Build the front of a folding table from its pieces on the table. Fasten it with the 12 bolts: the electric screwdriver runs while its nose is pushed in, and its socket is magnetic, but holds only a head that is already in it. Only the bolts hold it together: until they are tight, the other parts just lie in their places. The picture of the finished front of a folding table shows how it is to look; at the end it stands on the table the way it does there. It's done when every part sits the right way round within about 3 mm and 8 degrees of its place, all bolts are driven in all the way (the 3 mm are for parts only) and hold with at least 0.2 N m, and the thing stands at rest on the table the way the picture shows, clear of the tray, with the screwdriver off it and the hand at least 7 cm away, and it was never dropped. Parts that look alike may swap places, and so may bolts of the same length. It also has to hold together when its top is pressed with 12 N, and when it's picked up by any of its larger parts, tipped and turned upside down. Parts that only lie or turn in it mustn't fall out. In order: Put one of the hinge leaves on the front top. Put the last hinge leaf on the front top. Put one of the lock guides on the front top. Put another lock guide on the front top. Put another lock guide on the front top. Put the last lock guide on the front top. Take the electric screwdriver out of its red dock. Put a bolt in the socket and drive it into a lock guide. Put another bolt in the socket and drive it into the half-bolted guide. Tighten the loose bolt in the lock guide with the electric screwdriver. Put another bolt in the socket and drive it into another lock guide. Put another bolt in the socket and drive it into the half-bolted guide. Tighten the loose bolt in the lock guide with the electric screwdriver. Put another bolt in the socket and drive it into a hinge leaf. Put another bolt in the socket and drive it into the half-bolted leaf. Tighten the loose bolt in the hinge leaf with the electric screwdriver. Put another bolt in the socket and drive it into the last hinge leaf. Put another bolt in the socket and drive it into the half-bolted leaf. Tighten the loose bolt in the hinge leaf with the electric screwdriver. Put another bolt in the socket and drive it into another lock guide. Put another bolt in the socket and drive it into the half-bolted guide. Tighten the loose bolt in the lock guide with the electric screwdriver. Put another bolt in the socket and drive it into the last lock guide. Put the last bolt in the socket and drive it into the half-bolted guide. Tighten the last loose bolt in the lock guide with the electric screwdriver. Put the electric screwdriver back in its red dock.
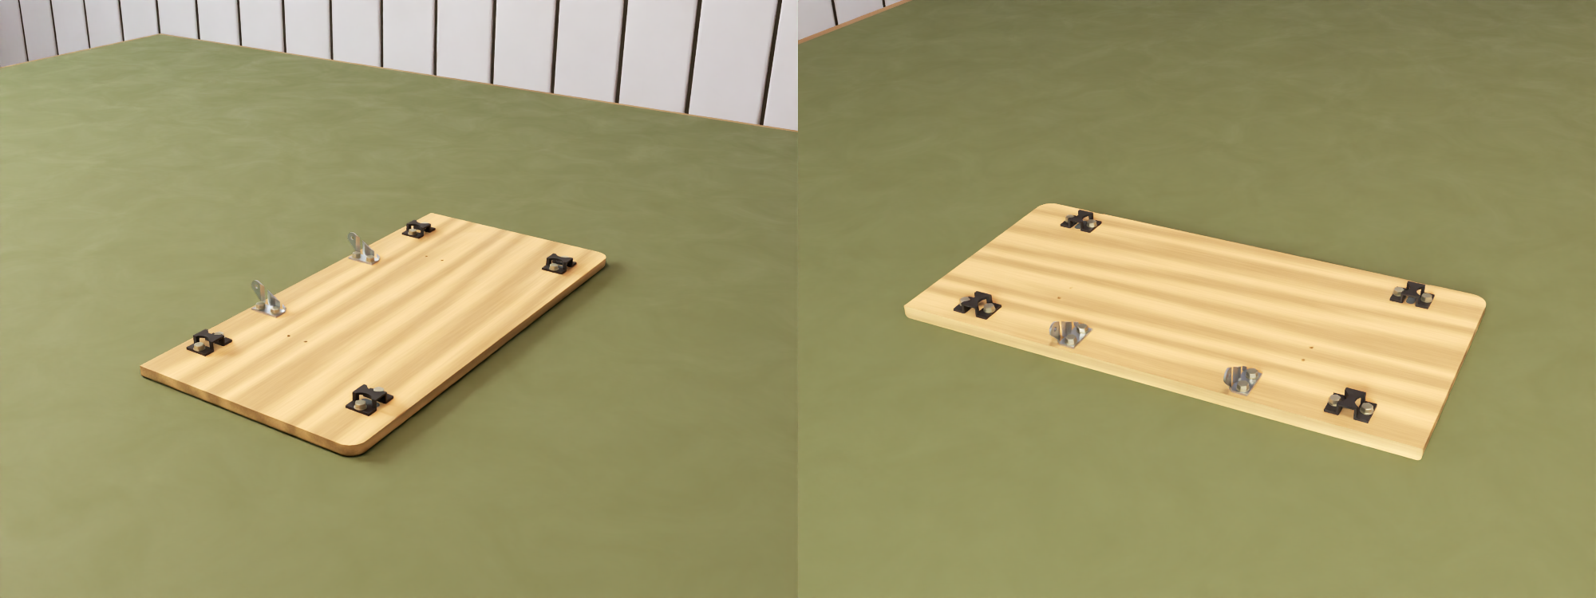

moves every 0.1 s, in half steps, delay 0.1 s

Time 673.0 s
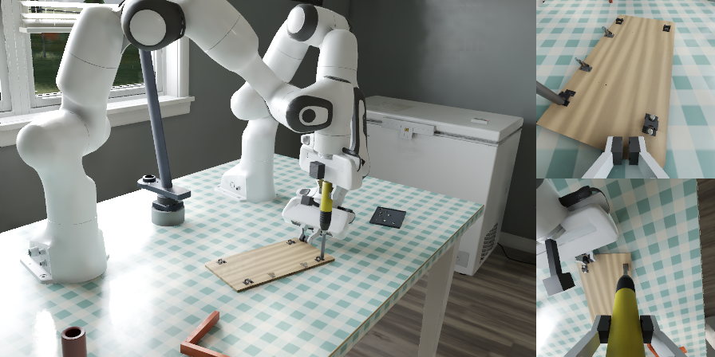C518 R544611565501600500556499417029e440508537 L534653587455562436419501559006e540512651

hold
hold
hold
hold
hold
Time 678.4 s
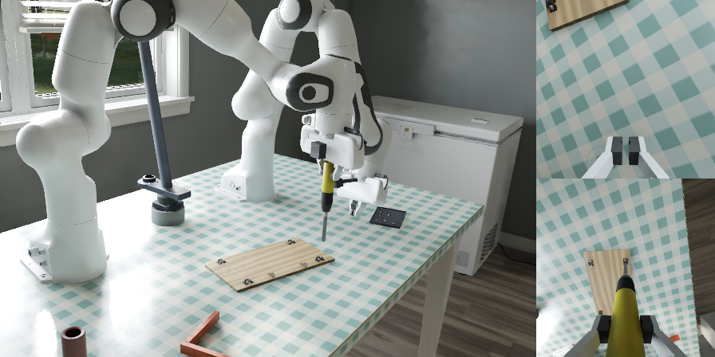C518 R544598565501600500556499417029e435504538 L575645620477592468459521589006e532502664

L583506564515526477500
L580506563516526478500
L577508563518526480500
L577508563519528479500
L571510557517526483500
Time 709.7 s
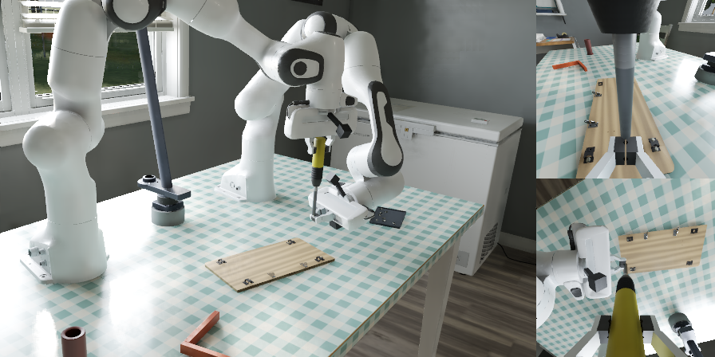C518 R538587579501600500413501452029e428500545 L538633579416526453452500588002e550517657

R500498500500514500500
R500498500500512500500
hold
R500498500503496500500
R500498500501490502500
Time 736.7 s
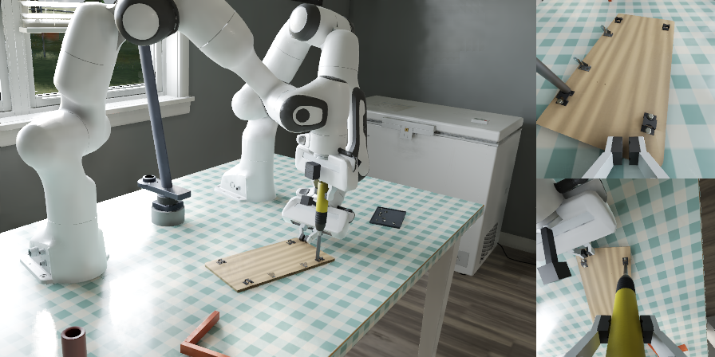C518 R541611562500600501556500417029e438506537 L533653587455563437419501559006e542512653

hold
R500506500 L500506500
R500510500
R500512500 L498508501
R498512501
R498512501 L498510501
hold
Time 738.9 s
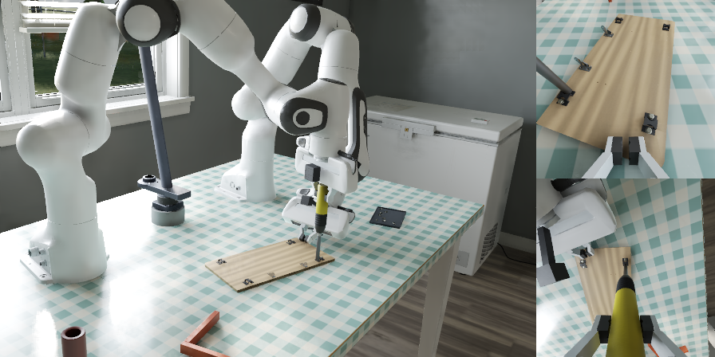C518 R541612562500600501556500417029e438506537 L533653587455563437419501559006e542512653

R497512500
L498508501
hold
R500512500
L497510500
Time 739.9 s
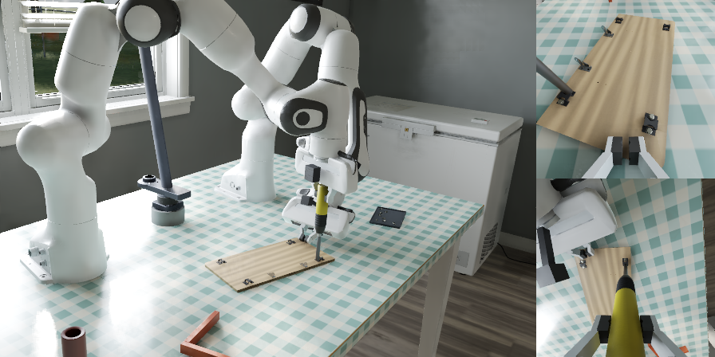C518 R541612562500600501556500417028e439506537 L533653587455563437419501559006e542512653

hold
hold
hold
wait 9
Le476498473
hold
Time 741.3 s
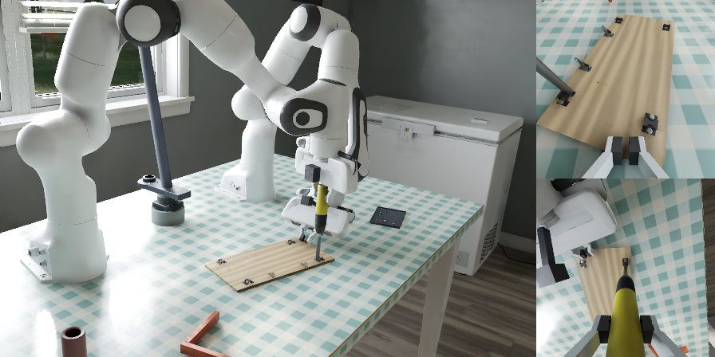C518 R541612562501600501556500417029e438506537 L533653587455563437419501559006e542512653

hold
hold
hold
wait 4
R498508501
R498500501 L497512502
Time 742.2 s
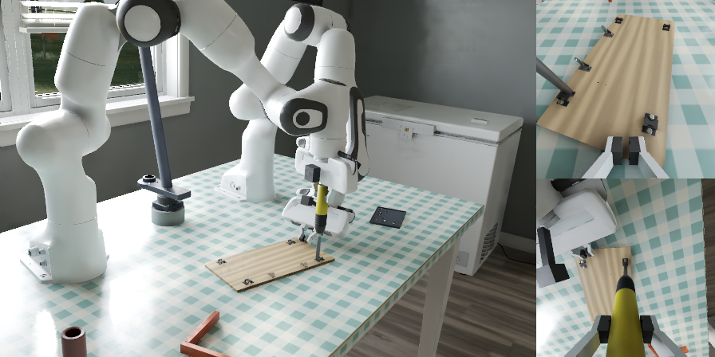C518 R541612562501600501556500417029e438506537 L533653587455563437419501559006e538512650

R498492501
R498486501
R500484500
R502480503
R507486503
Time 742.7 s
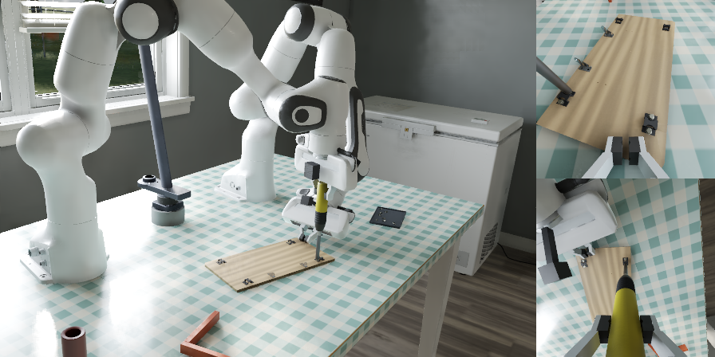C518 R541610563501600501556500417029e437505537 L533653587455563437419501559006e538512650

R510490507
R513494508
R511496509
R510500507
R507504507
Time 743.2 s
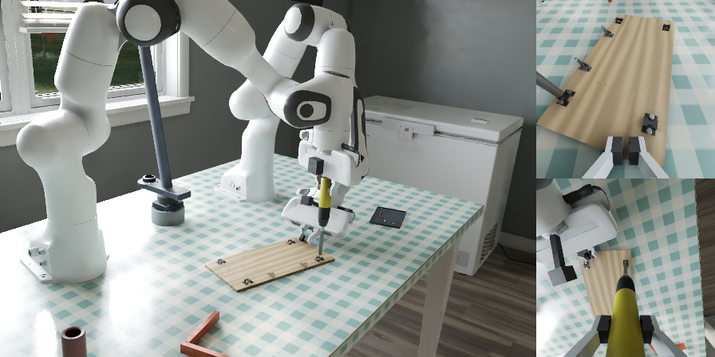C518 R543608564500600501556500417029e438506537 L533653587455563437419501559006e538512650

hold
hold
R502498499
hold
hold
hold
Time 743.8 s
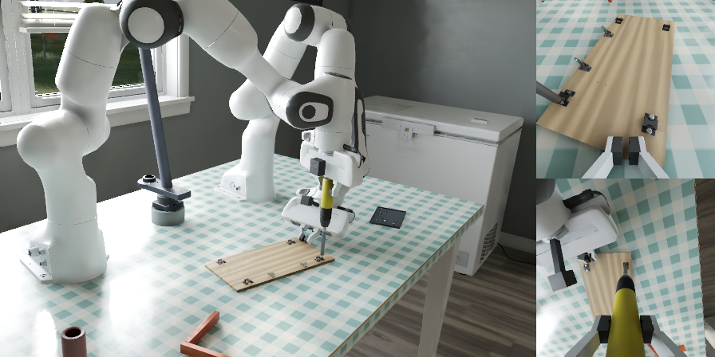C518 R544609565501600501556500417029e440507538 L533653587455563437419501559006e538512650

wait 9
R500502503499500498500
R501504504497500500500
hold
hold
hold
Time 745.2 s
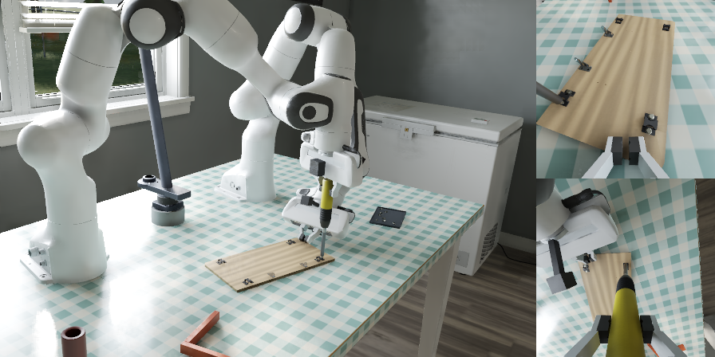C518 R544610566501600500556499417029e440507538 L533653587455563437419501559006e538512650

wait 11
R500504500
R500510500
R500516500
R500516500
R500518500
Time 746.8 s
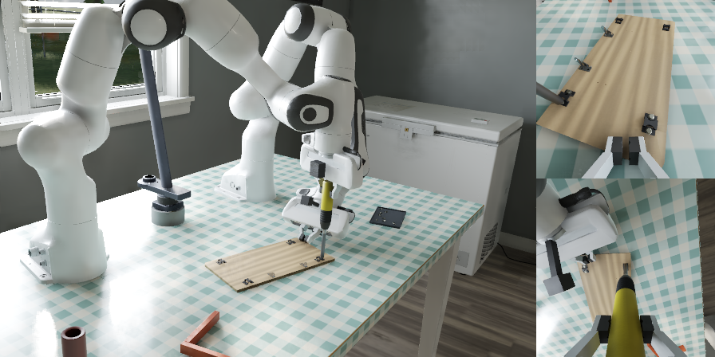C518 R545611565500600499556499417029e441508538 L533653587455563437419501559006e538512650

hold
hold
R497512500
hold
hold
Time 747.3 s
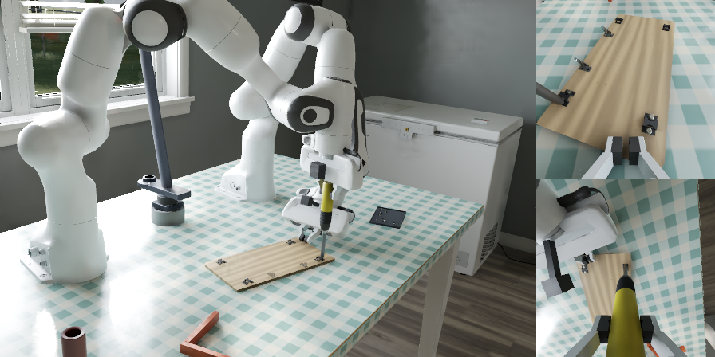C518 R545611565500600499556499417029e441508538 L533653587455563437419501559006e538512650

R500514500
hold
hold
R497512500
hold
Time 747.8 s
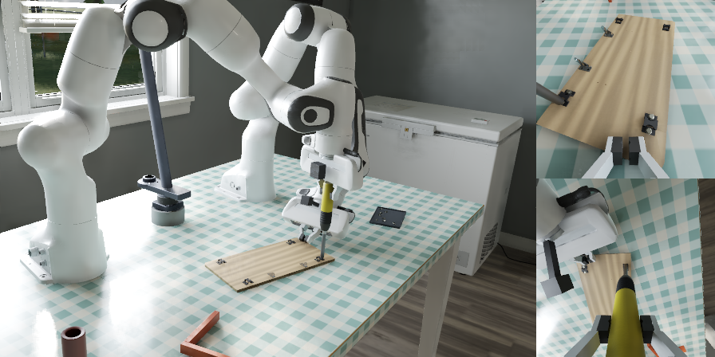C518 R545612565500600499556499417029e441508538 L533653587455563437419501559006e538512650

hold
hold
R498512501
hold
R499512498
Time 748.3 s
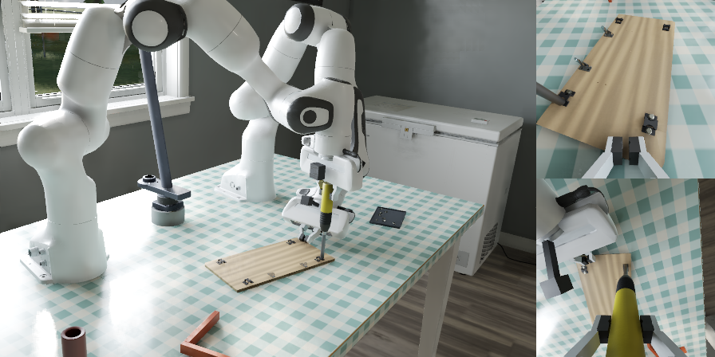C518 R545612566501600499556499417029e441508538 L533653587455563437419501559006e538512650

R499512498
hold
R498512501
hold
R497514500
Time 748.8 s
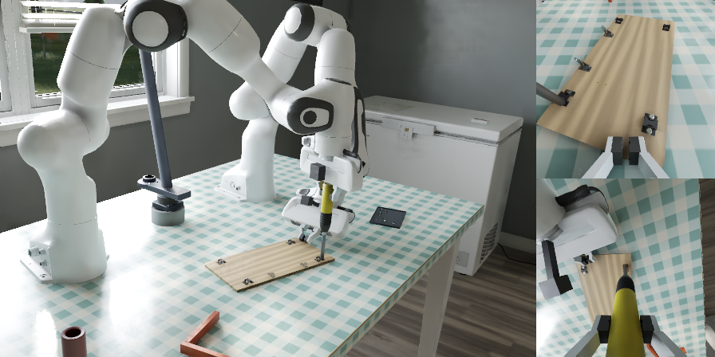C518 R545612565500600499557499418029e441508538 L533653587455563437419501559006e538512650

hold
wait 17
R497510500
R497506500
R498498501
R498492501 L498514501
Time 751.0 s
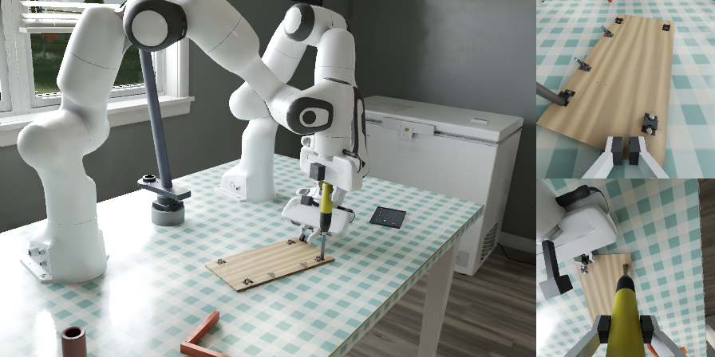C518 R545612565501600500556499417029e441508538 L533653587455563437419501559006e538512650

R497484500
R499470498
R502462499 L497512502
R502464499 L497508502
R500470500 L497500502
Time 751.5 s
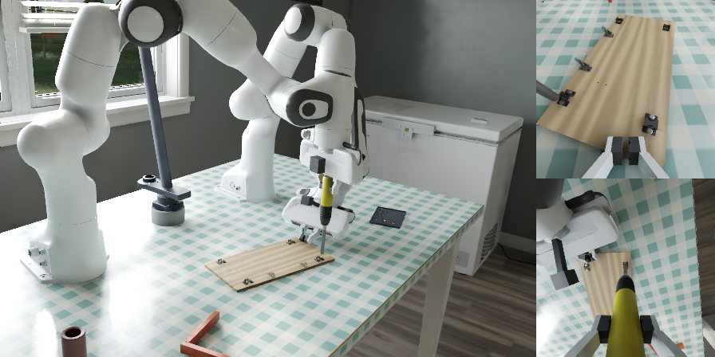C518 R544607565501600500556499417029e439506538 L533653587455563437419501559006e538512650

R500476500 L497492500
R501484502 L502480503499504496500
R500492500 L515472514501510487500
L530472525499514478500
R500498500 L541476532500520473500
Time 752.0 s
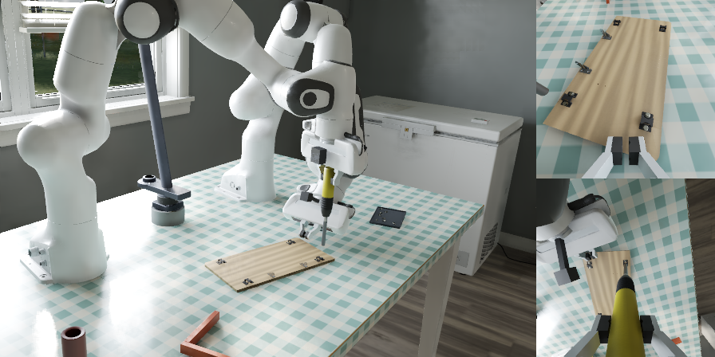C518 R544602565501600500556499417029e437505538 L534650588455565439421504561006e535508652

L546484541499522471500
L550490543499524471500
L553498546502524472500
L554498545503524473500
L552496544503524473500
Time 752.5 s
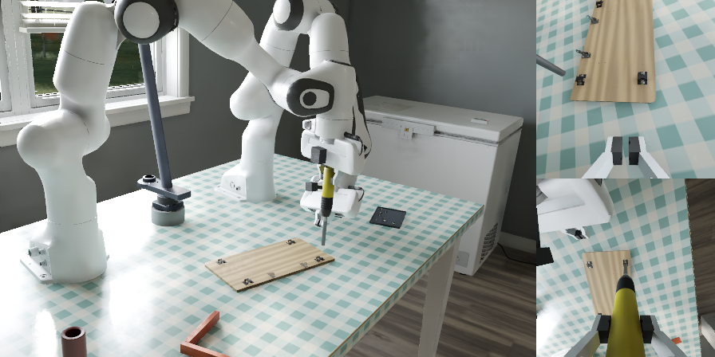C518 R544602565501600500556499417029e437505538 L546646599462575447438522576006e530503658

L550496545503526473500
L550500545503528473500
L550502545504526475500
L548502547505526477500
L548500547505528477500
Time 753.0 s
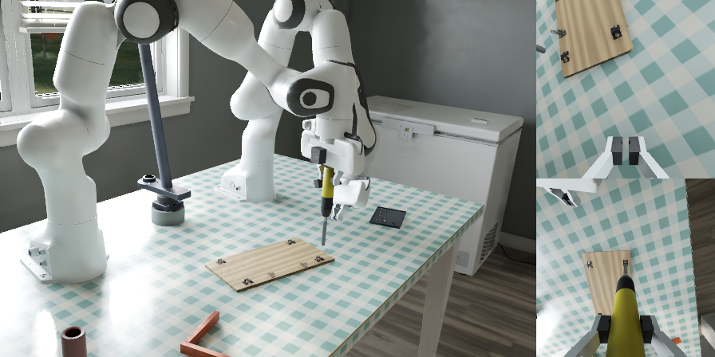C518 R544602565501600500556499417029e437505538 L560645611469585457465532588006e529501662

L551500547505528477500
L550500545506528478500
L550502545506528478500
L552502544508530480500
L553504546508530480500
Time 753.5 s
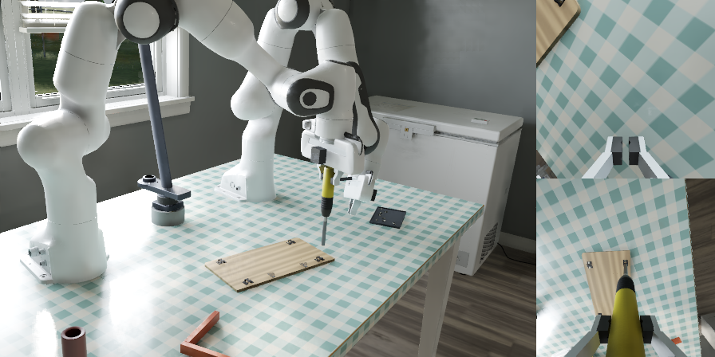C518 R544602565501600500556499417029e437505538 L573646624478592469497531595006e530501665

L552502544509530481500
L549504544509530481500
L549502544509530481500
L548504547510530483500
L550504545511532485500
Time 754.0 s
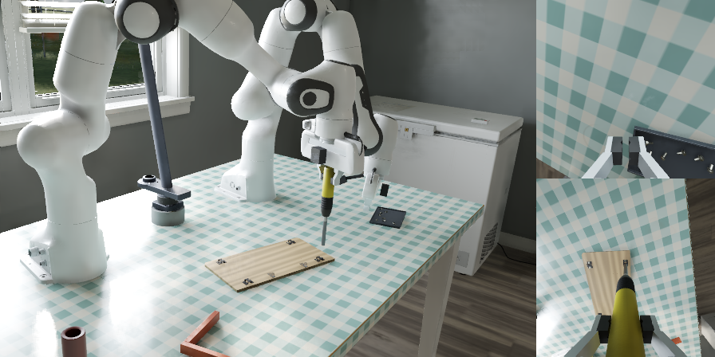C518 R544602565501600500556499417029e437505538 L586646636487597481529522593006e533502666

L547506545511532485500
L547508545511532485500
L546508541511530487500
L541508537510526490500
L531510529509520491500
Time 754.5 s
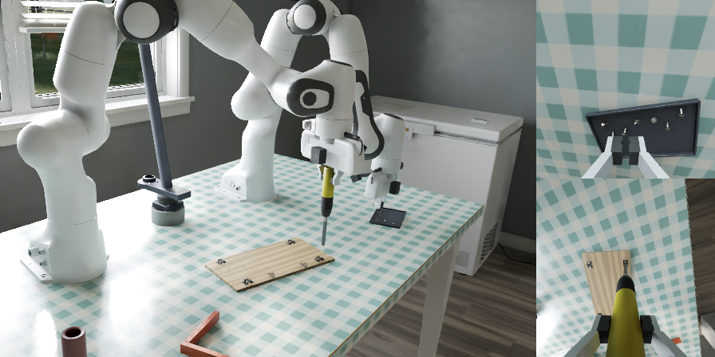C518 R544602565501600500556499417029e437505538 L599648648496600494557508582006e538504666

L521514519507514493500
L514514509506510495500
L508512504
hold
L498504501
